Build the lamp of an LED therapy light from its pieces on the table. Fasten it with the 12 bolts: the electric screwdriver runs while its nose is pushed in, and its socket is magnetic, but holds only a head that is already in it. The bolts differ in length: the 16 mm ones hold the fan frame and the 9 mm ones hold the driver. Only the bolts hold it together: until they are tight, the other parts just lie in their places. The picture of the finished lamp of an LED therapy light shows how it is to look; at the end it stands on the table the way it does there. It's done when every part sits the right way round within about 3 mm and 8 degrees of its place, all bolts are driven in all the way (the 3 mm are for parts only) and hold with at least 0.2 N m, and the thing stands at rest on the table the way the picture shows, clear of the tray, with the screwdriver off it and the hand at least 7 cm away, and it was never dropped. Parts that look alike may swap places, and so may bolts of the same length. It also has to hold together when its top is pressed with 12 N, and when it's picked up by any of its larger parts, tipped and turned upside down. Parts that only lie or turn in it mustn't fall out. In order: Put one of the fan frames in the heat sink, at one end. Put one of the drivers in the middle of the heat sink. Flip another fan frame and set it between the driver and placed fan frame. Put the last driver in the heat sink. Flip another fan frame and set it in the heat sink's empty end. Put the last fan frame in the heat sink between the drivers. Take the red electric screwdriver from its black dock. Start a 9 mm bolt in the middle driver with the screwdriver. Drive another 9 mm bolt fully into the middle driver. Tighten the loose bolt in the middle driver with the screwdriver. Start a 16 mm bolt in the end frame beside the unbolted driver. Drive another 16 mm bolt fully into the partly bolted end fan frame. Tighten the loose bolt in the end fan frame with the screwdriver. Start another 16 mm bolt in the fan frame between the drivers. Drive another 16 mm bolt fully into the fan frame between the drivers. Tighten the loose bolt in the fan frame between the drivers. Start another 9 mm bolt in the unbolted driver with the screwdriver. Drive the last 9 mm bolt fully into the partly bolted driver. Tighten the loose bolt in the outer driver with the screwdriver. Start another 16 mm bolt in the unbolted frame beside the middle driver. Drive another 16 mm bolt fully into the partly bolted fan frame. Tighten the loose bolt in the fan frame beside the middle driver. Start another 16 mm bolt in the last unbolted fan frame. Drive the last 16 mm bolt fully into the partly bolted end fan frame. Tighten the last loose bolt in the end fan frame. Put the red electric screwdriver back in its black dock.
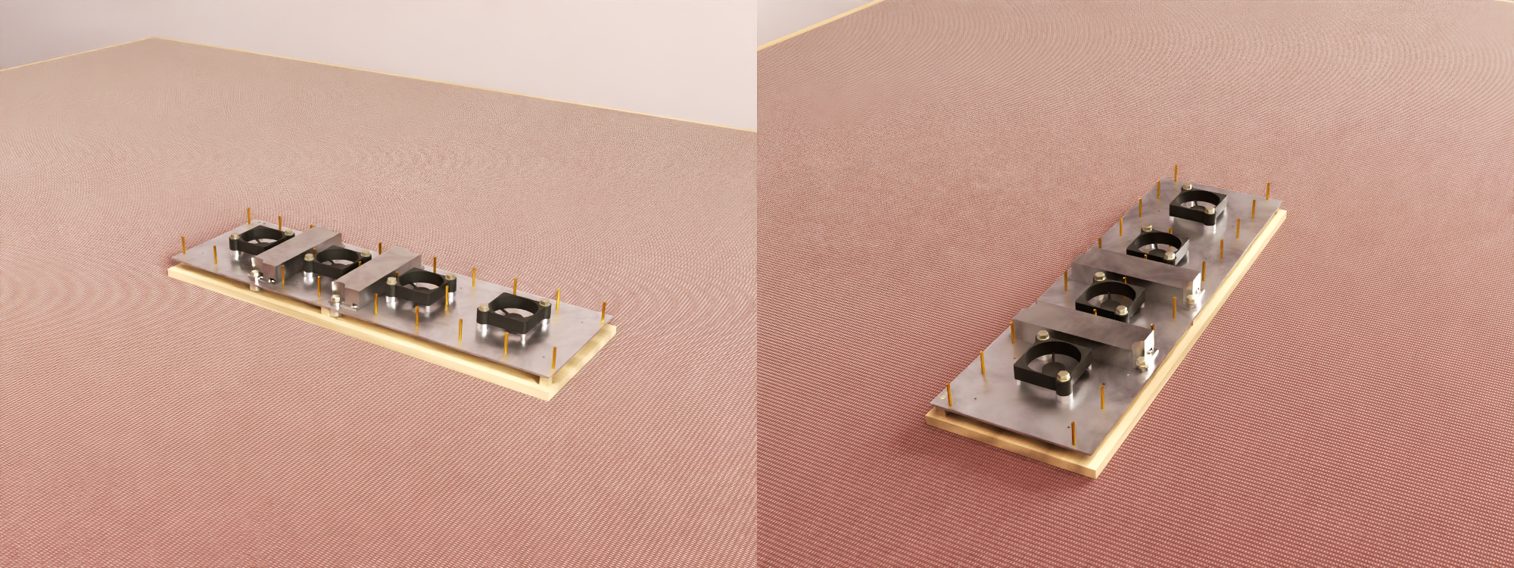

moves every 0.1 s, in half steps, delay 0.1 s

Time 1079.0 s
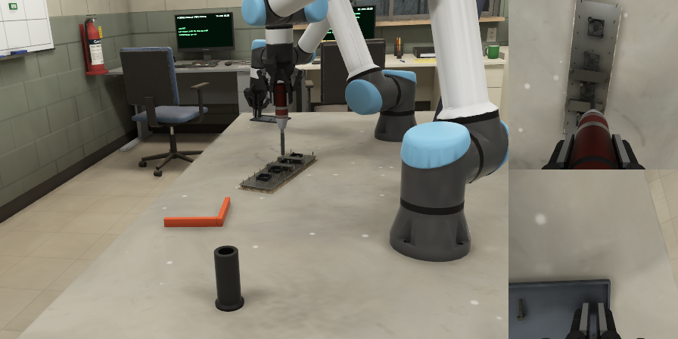C518 R496611782489599506417488554006 L515566609500600500407500536037

hold
hold
hold
hold
hold
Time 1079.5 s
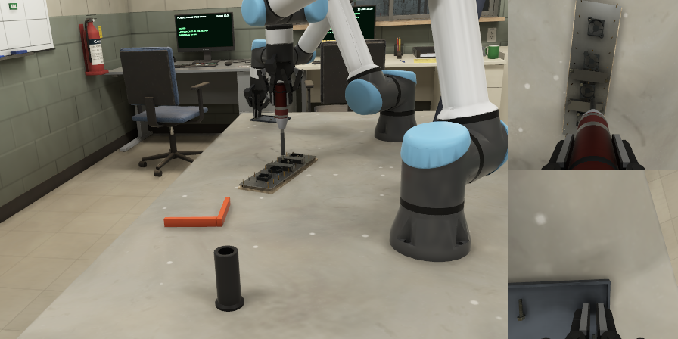C518 R496611782489599506417488554006 L515566609500600500407500536037

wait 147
R500498500 L500500500
R500496500 L502504502
R500492500 L502506502
R500486500500500500506 L502504500
R498484500 L500502500
R498484502 L500502500
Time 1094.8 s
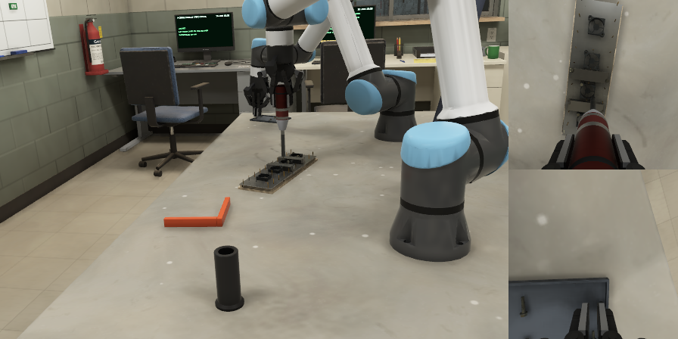C518 R496609782489599506417487554013 L515568609500600500407500536037

R498486502 L498502500
R496486502
R496490502 L498498498
R496492502 L500498496
R498494502 L502498498
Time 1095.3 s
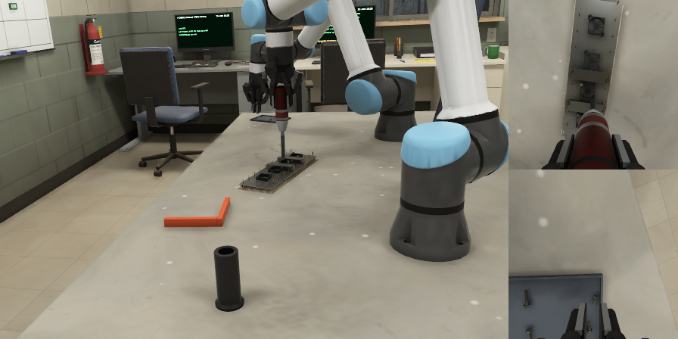C518 R495605782489599506417488554012 L515568609500600501407500536037

L504500500
L504500502
L504500502
L500500504
hold
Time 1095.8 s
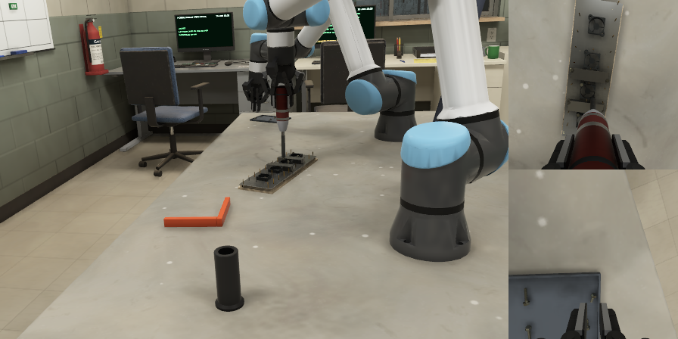C518 R495605782489599506417487554012 L516568609499600501407499536037

L498502500
L498504498
L500504498
hold
hold
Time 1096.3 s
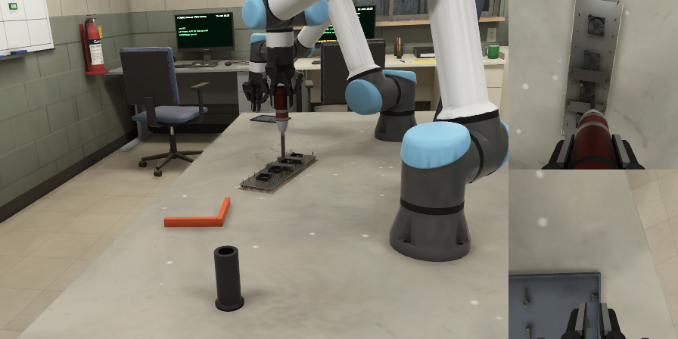C518 R495605782489599506417487554012 L515568609500600501407500536037

hold
hold
hold
hold
hold
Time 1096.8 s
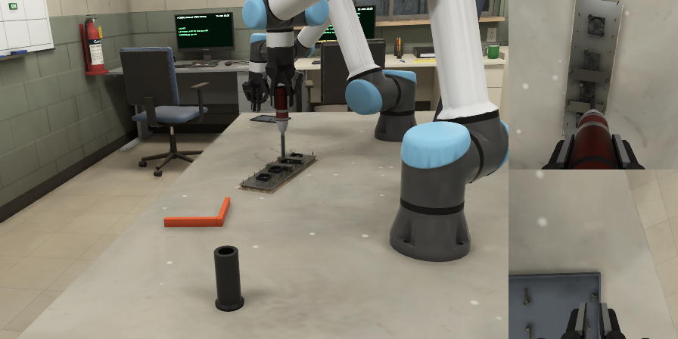C518 R495605782489599506417488554012 L515568609500600501407500536037

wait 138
R500500500500498498500
R500502500498492498500
R500502500498480494500
R500502500496466490505
R500500500492452486500
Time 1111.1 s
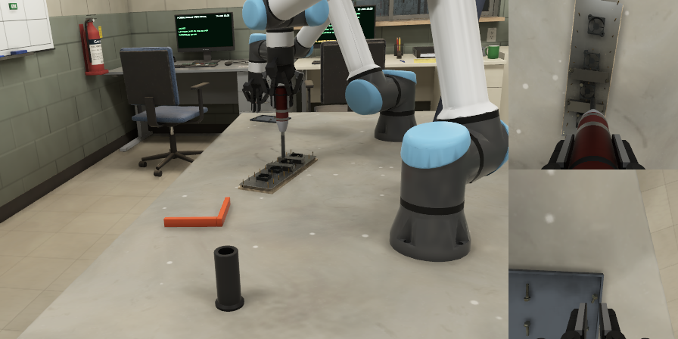C518 R495605782493600503409492541018 L515568609500600501407500536037

R500502500490442484500
R500502500486436484500
R500502500484436486500
R500502500482434489500
R500504500480436489500
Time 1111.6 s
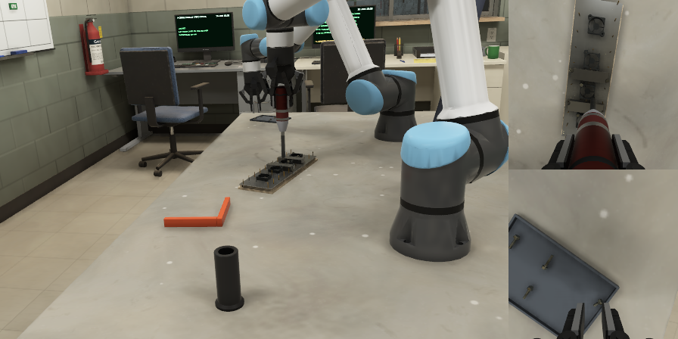C518 R495606782506599491401505490017 L515568609500600501407500536037

R500504500480438491500
R498504500478440493500
R498504500478446495500
R500502500480454497500
R500500500484466498500
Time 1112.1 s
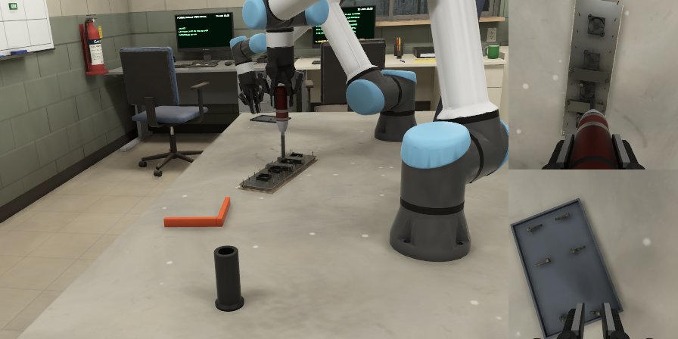C518 R495607782521596480422504438017 L515568609500600501407500536037

R500500502488476498500
R500502502494488498500
hold
R498500500500498500500
hold
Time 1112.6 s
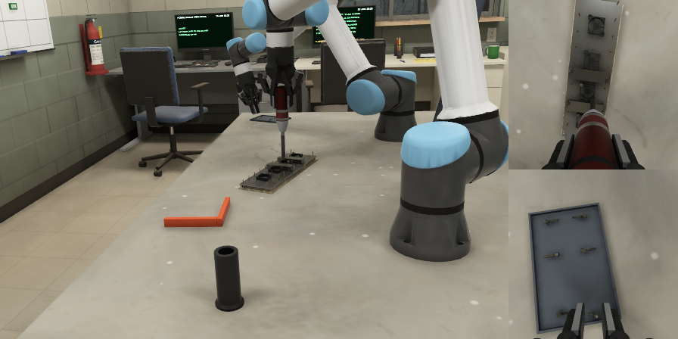C518 R495607782526594477432500426017 L515568609500600501407500536037

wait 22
R500502500
R502506500
R502512500
R500518500
R500518500
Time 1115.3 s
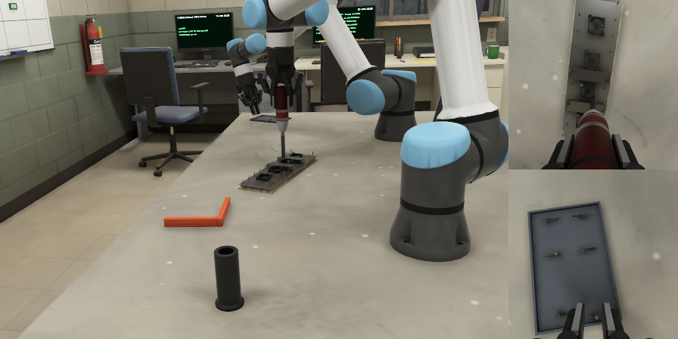C518 R495608782526594477433500426017 L515568609500600501407500536037

R500512500
R500508500
R500506500
hold
R500502500
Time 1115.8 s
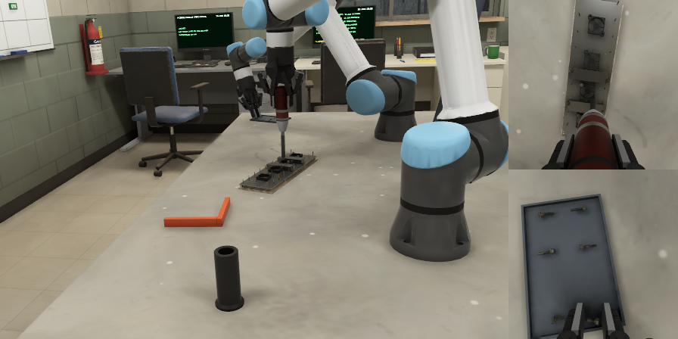C518 R495611782526594477433500426017 L515568609500600501407500536037

hold
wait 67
R500500500500500500493
hold
hold
hold
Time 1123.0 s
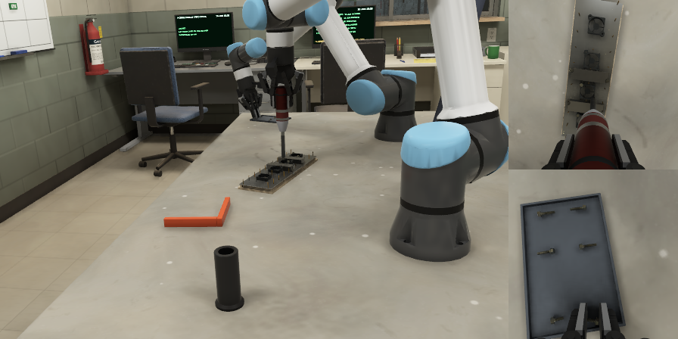C518 R495611782526594477433500426012 L515568609500600501407500536037

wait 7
R500498500
R500496498
R504496496
R508498494
R512500492
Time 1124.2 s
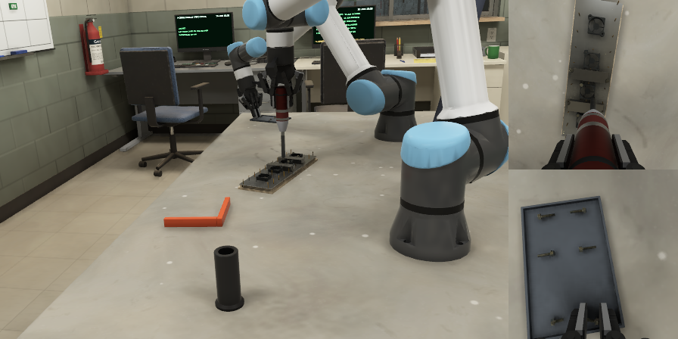C518 R496611781526594477433500426012 L515568609500600501407500536037

R514502492
R514502492
R510502494
R504500498
hold
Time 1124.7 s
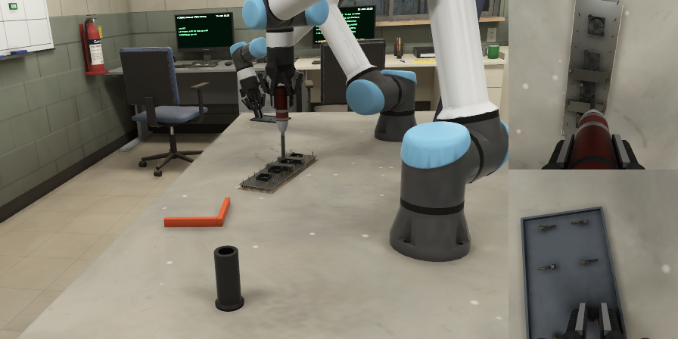C518 R499611779525594477433500426012 L515568609500600501407500536037

R502500500
hold
hold
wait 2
R500500500500500500505
hold
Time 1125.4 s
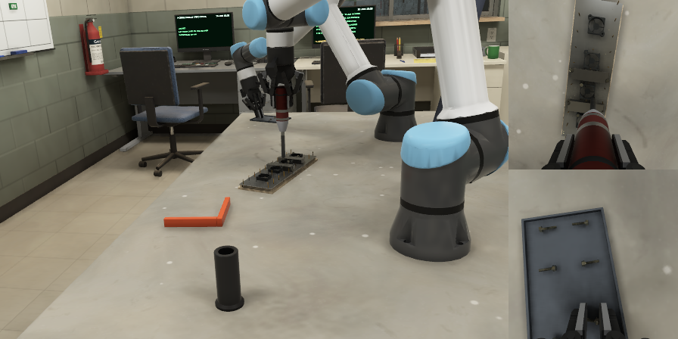C518 R499611779526594477433500426013 L515568609500600501407500536037

hold
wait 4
R500498500
R500494500
R500484500
R502478500500502500500
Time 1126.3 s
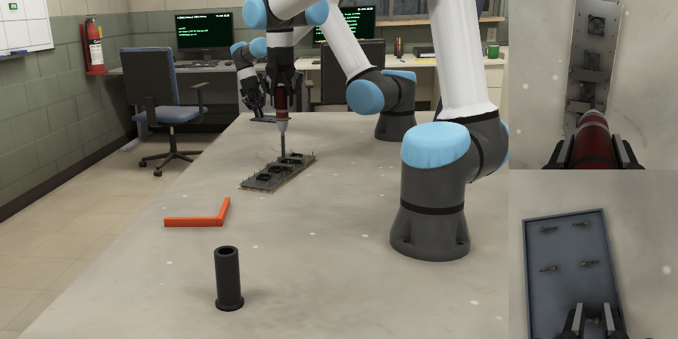C518 R499611779526594477433500426017 L515568609500600501407500536037

R500480500502508500500
R500488502506516498492
R500494502512530498500
R500498504518544497500
R500498504522556497500
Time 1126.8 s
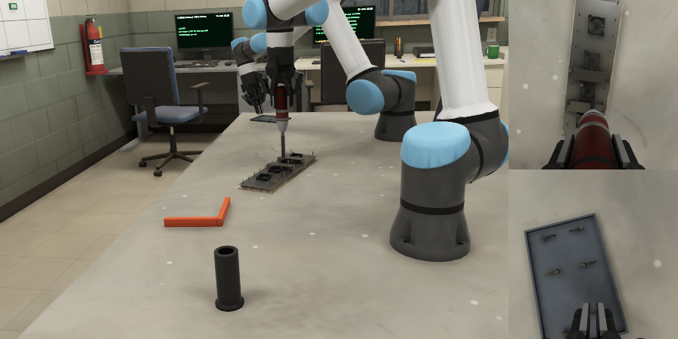C518 R499607780523595478423504436008 L515568609500600501407500536037

R500498502522562499500
R500496502522564501500
R502498502522566501500
R502496504520568501500
R500496504520568503500
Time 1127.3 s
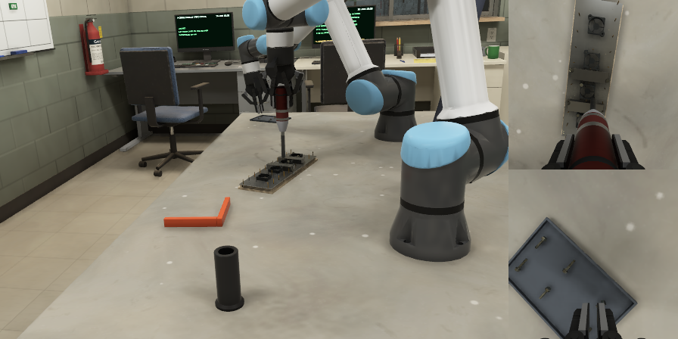C518 R499606781513598488401513496007 L515568609500600501407500536037

R500498504518566505500
R500498504516564508500
R502498504514560508500
R502498502510550506500
R500498502506538506500
